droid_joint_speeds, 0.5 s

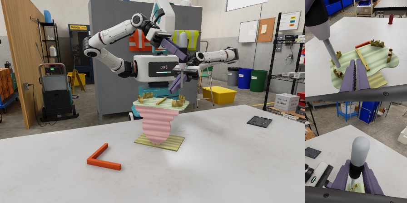R joints 126 42 -93 91 -71 54 10, 582 -68 374, 58 59 -57, 71 -71 -1, 32. L joints 109 27 -98 102 -104 33 36, 549 -104 223, 49 -71 -50, -82 -57 0, 4. Torso joints 206. Base. Camera 1328 -427 409, -92 27 -27, 29 96 0

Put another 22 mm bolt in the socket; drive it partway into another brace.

[0.04, -0.06, 0.05, -0.12, 0.06, 0.09, -0.05, 1.00, -0.06, 0.39, 0.25, -0.15, 1.07, 0.44, -1.69, 0.93, 0.000, 0.000, 0.000, 0.000]
